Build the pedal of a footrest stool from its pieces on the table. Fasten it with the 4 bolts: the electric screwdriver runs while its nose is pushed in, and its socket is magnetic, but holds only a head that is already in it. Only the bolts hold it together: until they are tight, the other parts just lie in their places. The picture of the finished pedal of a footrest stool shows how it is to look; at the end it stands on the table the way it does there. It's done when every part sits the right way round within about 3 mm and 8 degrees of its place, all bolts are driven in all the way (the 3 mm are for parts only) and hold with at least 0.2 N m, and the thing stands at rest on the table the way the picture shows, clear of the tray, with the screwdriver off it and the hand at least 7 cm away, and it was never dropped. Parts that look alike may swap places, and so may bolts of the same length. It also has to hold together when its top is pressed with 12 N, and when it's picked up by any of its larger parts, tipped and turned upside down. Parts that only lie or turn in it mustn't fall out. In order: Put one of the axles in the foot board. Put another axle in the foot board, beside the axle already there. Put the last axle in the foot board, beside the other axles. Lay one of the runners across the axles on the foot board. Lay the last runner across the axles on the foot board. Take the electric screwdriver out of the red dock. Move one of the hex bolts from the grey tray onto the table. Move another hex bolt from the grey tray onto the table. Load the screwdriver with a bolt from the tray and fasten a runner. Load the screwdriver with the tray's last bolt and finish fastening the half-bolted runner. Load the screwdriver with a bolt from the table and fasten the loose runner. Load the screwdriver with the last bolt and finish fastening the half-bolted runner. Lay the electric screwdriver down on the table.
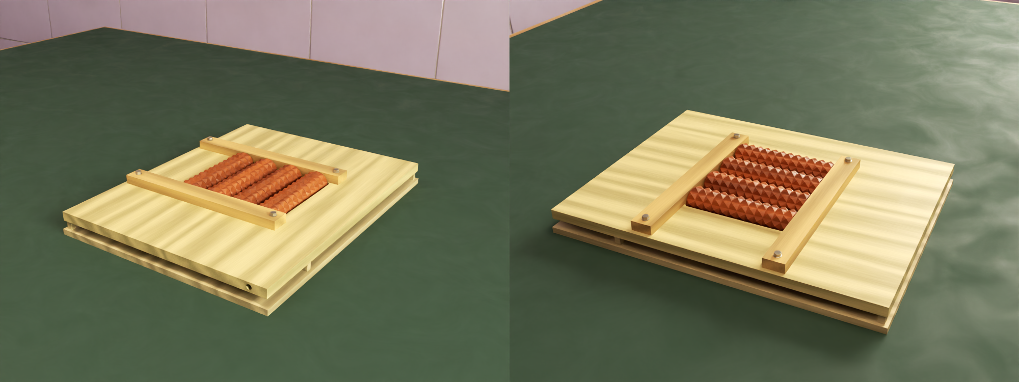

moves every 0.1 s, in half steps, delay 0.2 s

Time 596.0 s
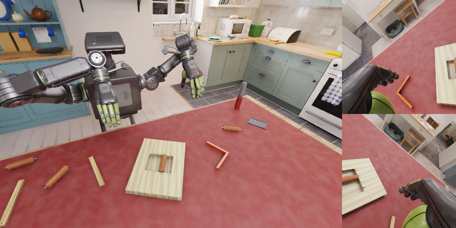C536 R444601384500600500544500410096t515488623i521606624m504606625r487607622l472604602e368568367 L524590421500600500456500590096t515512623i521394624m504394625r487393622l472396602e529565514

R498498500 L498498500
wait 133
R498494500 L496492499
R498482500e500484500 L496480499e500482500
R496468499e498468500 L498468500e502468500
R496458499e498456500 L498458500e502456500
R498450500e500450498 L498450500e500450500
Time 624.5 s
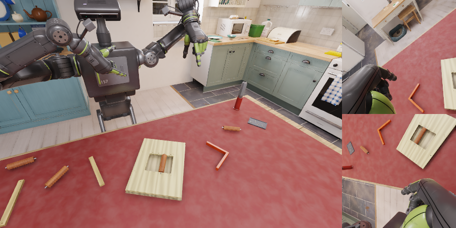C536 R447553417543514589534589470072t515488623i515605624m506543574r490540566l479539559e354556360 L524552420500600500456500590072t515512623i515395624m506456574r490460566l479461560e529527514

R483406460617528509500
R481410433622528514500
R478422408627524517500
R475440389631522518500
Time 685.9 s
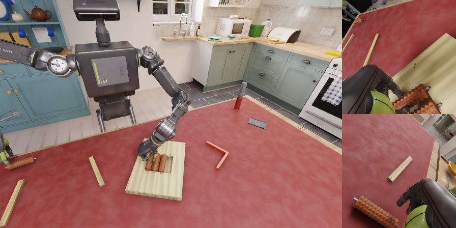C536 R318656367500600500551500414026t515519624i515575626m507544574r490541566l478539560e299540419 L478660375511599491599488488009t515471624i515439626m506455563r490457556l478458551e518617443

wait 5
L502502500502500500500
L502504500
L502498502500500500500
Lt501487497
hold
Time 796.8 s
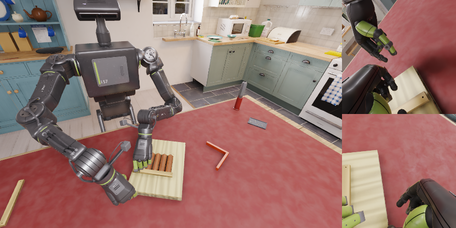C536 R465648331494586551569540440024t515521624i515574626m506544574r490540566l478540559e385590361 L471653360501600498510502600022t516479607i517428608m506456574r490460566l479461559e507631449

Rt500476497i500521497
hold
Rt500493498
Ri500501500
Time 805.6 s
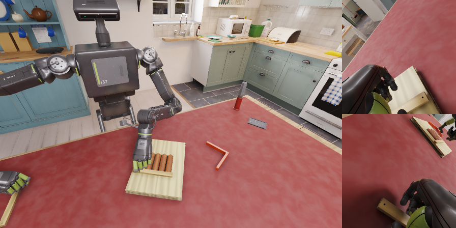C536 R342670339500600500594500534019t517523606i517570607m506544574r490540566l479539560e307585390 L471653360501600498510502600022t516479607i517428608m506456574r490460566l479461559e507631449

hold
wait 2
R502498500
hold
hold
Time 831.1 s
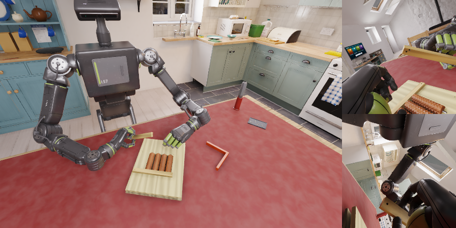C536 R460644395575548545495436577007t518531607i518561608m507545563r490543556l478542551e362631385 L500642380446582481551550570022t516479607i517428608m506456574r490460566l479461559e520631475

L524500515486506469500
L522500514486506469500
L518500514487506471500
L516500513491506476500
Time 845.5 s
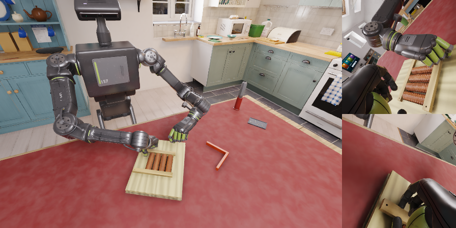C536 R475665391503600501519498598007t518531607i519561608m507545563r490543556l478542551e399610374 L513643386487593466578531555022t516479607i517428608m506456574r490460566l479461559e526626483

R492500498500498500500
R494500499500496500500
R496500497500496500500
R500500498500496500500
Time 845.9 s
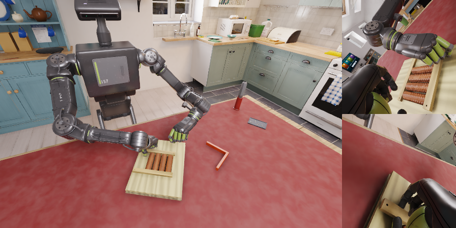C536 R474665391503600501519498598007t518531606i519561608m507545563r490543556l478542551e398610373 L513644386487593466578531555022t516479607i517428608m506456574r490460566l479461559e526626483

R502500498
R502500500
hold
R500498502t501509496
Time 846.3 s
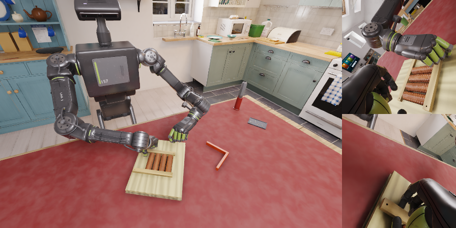C536 R475666390503600502516498599007t518531606i519561608m507545563r490543556l478542551e400610374 L513643386487593466578530555022t516479607i517428608m506456574r490460566l479461559e526626483

R497498504
R495498503500498500500
R496500501500496500500
hold
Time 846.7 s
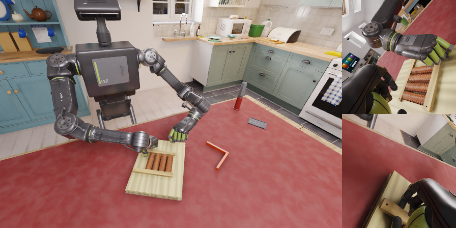C536 R475666391503600501516498599007t518531607i519561608m507545563r490543556l478542551e400610374 L513644386487593466578531555022t516479607i517428608m506456574r490460566l479461559e526626483

Rt501505498i501493497
Rt500501500i500499500
Rt500498500i500502500
Rt500496501i500504500
Rt500495501i500504500
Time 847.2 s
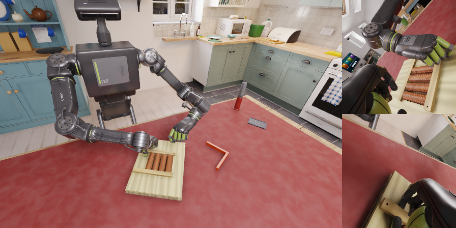C536 R475666391503600502514498599007t518531607i518561608m507545563r490543556l478542551e400610374 L513643386487593466578531555022t516479607i517428608m506456574r490460566l479461559e526626483

hold
Rt500498500
hold
Rt499492501i499506500m500499504r500499503l500499503
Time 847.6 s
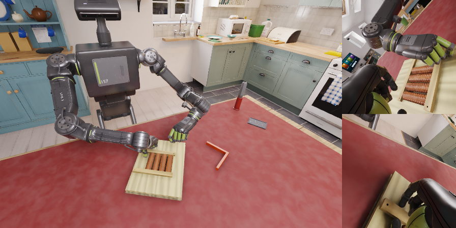C536 R475666391503600502514498599014t518527607i518566608m507545563r490543555l478542551e400610374 L513643386487593466578531555022t516479607i517428608m506456574r490460566l479461559e526626483

Rt498491501i498507500m500500506r500497506l500499504
R498498500t498491501i498507500m500500506r500498508l500499505
Rt498494499i499503500m500500506l500499505
Ri500500499m500499505r500500504l500499504
Rt500500499m500499504r500500503l500499503
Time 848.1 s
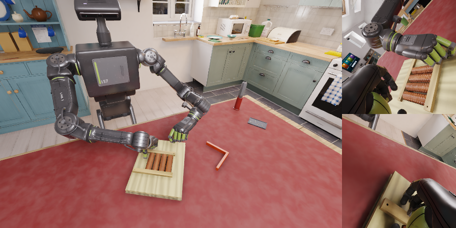C536 R475666391503600501514498599024t517519607i517573608m507544568r490540561l478541555e400609374 L513643386487593466578531555022t516479607i517428608m506456574r490460566l479461559e526626483

Rt500504499i500496499r500500501
Rt501509498i501493498m500500498r500500498l500500498
Rt501512498i502490497m500500497r500500497l501500497
R498498502t501500501i500503501m500500501r500500501l500500501e513578566
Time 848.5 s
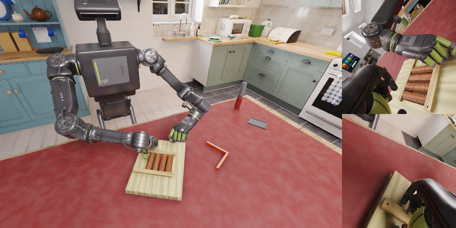C536 R475666390503600501514498599025t516518606i517572607m507543574r490540566l478539559e400610374 L513644386487593466578531555022t516479607i517428608m506456574r490460566l479461559e526626483

Ri499506502l500500502
hold
Rl500500501
hold
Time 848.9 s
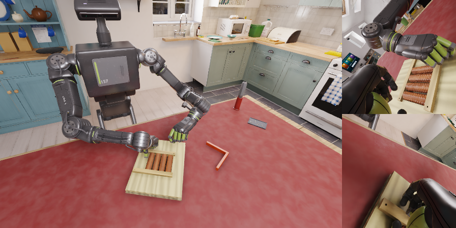C536 R475666391504600502514497599018t517523606i517570607m507543574r490540565l479539559e402619382 L513644386487593466578531555022t516479607i517428608m506456574r490460566l479461559e526626483

hold
hold
hold
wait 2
Rt499499500
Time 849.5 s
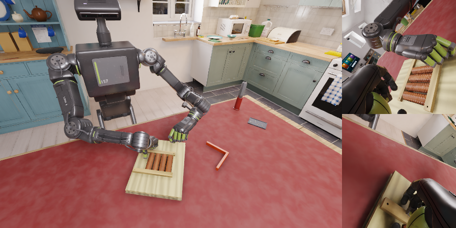C536 R475666390503600501514498599022t516521606i517572607m507543574r490540566l479539560e402619382 L513643386487593466578531555022t516479607i517428608m506456574r490460566l479461559e526626483

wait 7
Rt501500500
hold
hold
Rt500501500
hold
hold
hold
hold
R498496500
R498492500
R498486500
R498478500
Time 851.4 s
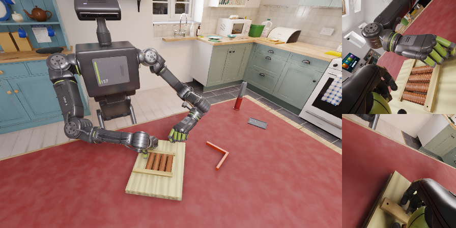C536 R475666390503600502514498599021t517522606i517572607m507543574r490540566l479539560e402619382 L513644386487593466578531555022t516479607i517428608m506456574r490460566l479461559e526626483

R498468502
R498460502
R498460500e500476480
R496466499
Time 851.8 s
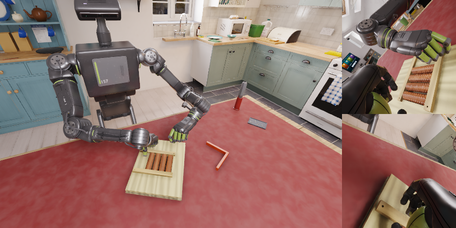C536 R475660390503600501514498599021t517522606i517572607m507543574r490540566l479539560e402618381 L513644386487593466578531555022t516479607i517428608m506456574r490460566l479461559e526626483

R496476499
R498484502
R499490504
hold
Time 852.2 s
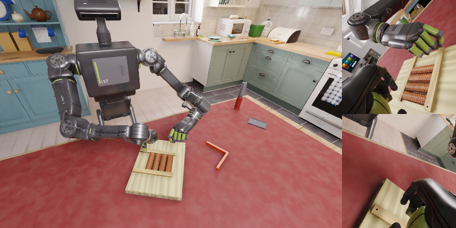C536 R475654390503600501514498599021t517522606i517572607m507543574r490540566l479539560e401615378 L513644386487593466578531555022t516479607i517428608m506456574r490460566l479461559e526626483

hold
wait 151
L497496504
L507486514501496496500
L519474528504492493500
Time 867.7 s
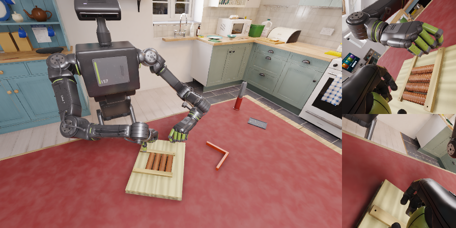C536 R475653390503600502514498599021t517522606i517572607m507543574r490540566l479539560e401614378 L513643386487593466578531555022t516479607i517428608m506456574r490460566l479461559e526626483

L529462540506488489500
L535454550509486485500e532458543
L538448554509484484500
L540442557509482484500
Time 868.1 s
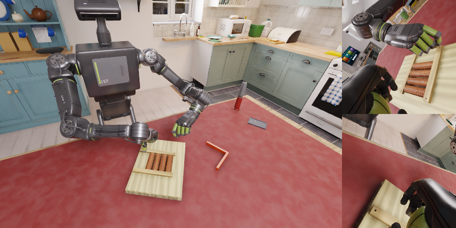C536 R475653390503600502514498599021t517522606i517572607m507543574r490540566l479539560e401615378 L518638393496595469575524561022t516479607i517428608m506456574r490460566l479461559e529622489

L540442557509482485500
L538442554509484485500
L535448548509486485500
L533454541509486487500
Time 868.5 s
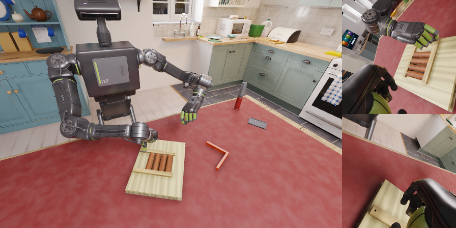C536 R475653390503600502514498599021t517522606i517572607m507543574r490540566l479539560e401615378 L527627404509596475569512571022t516479607i517428608m506456574r490460566l479461559e535611500

L522468531506490491500
L513480519503494495500
L504490511
L499494504
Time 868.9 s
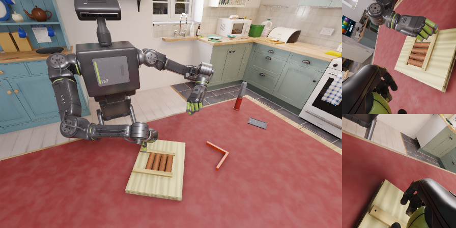C536 R475653390503600502514498599021t517522606i517572607m507543574r490540566l479539560e401615378 L535617414521596482562501578022t516479607i517428608m506456574r490460566l479461559e538602507

hold
hold
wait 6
B500503500
B500508500
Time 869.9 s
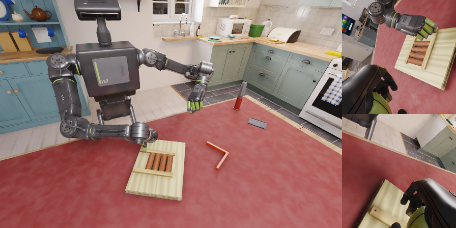C536 R475653390503600502514498599021t517522606i517572607m507543574r490540566l479539560e401615378 L536617415521596482562501578022t516479607i517428608m506456574r490460566l479461559e539601507

B500513500
B500519500
B500525500
B500530500
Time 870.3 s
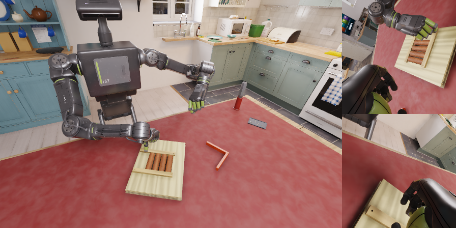C536 R477653391503600502514498599021t517522606i517572607m507543574r490540566l479539560e404614379 L538617416521596482562501579022t516479607i517428608m506456574r490460566l479461559e541601509

B500534500
B500538500
B500542500
B500547500
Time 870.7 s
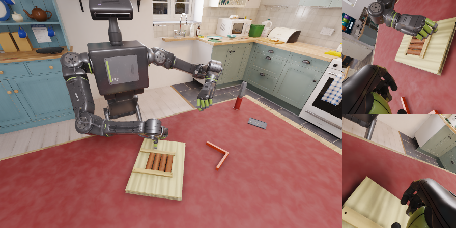C536 R489653397503600502514498599021t517522606i517572607m507543574r490540566l479539560e416614385 L550617421521596482562501579022t516479607i517428608m506456574r490460566l479461559e553601514

B500550500
B500553500
B500556500
B500557500
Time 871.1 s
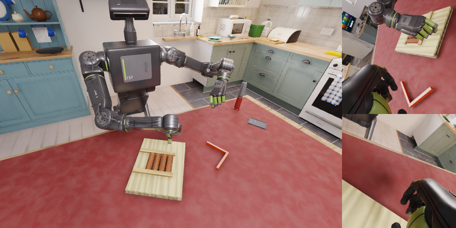C536 R505653405503600502514498599021t517522606i517572607m507543574r490540566l479539560e434614394 L565617429521596482562501578022t516479607i517428608m506456574r490460566l479461559e571601523

B500559500
B500560500
L496496501500500498500 B500561500
L500498502 B500560500
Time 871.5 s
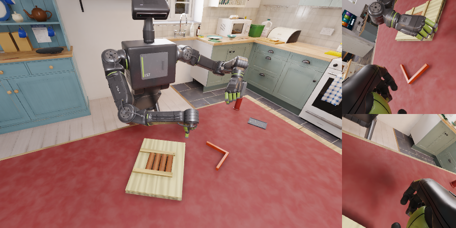C536 R530653417503600501514498599021t517522606i517572607m507543574r490540566l479539560e457614405 L591617441521596482562501578022t516479607i517428608m506456574r490460566l479461559e594601534

B500561500
B500560500
B500558500
B499557500
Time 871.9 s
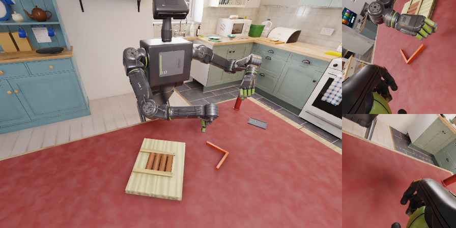C536 R554653429503600502514498599021t517522606i517572607m507543574r490540566l479539560e481615416 L615617453522596483562500578022t516479607i517428608m506456574r490460566l479461559e618601546

B499554500
B500551500
B500548500
B500544500
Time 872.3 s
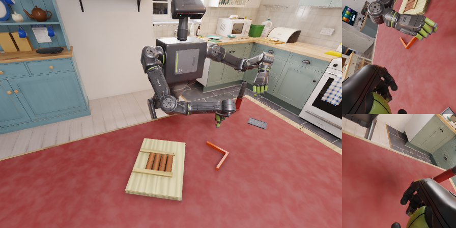C536 R577653440503600501514498599021t517522606i517572607m507543574r490540566l479539560e503615428 L638617464522596483562500578022t516479607i517428608m506456574r490460566l479461559e641601557

B500540500
B500535500
B500530500
B500526500
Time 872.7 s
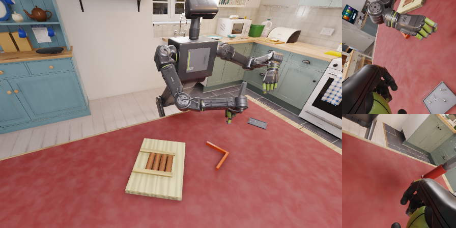C536 R593654448503600502514498599021t517522606i517572607m507543574r490540566l479539560e521615436 L654617472522596483562500578022t516479607i517428608m506456574r490460566l479461559e659601565

B500521500
B500515500
B500510500
hold
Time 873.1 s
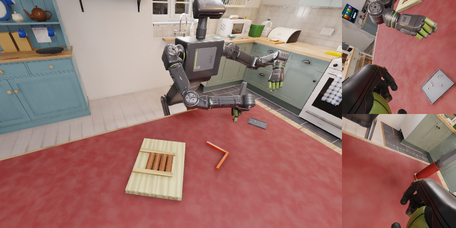C536 R604653453503600502514498599021t517522606i517572607m507543574r490540566l479539560e532615441 L665617478522596483562500578022t516479607i517428608m506456574r490460566l479461559e669601571

hold
hold
hold
hold
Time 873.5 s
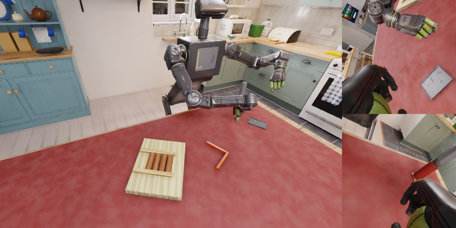C536 R608653455503600502514498599021t517522606i517572607m507543574r490540566l479539560e534615442 L669617479522596483562500578022t516479607i517428608m506456574r490460566l479461559e672601572

hold
hold
hold
hold
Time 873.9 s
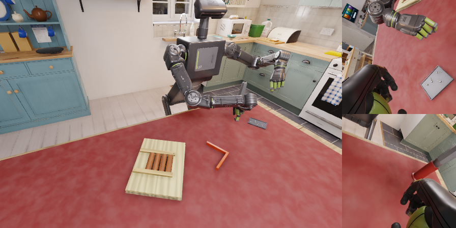C536 R608654455503600502514498599021t517522606i517572607m507543574r490540566l479539560e534614442 L669617479522596483562500578022t516479607i517428608m506456574r490460566l479461559e672601572

hold
hold
hold
hold
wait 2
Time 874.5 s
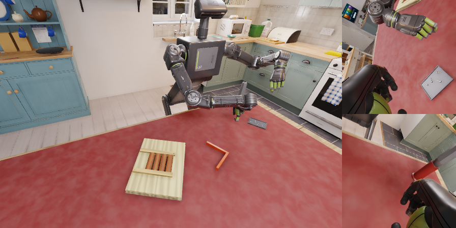C536 R608653455503600502514498599021t517522606i517572607m507543574r490540566l479539560e534615442 L668617479522596483562500578022t516479607i517428608m506456574r490460566l479461559e672601572

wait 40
Rt500498503i499503505m500500503r500500501
Rt501491512i500513514m499502518r500498512l501499503
Rt501479517i501525516m498522540r499507536l501499523
Rt500473513i504527510m498547545r497541553l497521545
Rt500476505i505516503m499559530r498559542l491555541
Rt499487500r499553518l492559520
